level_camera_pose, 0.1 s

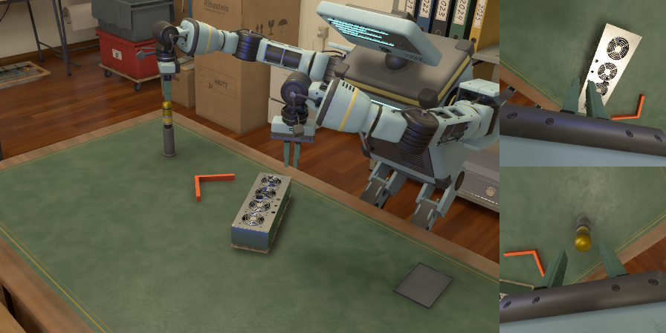R -271 686 1755, -3 100 -1, -25 0 97, 52. L 124 687 1278, -1 100 0, -98 -1 19, 12. Base. Camera 918, 1 48 88, 100 -2 0
R432672689497600499475500597052 L531672569499600500402499519012 B500500500

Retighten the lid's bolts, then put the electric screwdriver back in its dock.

done
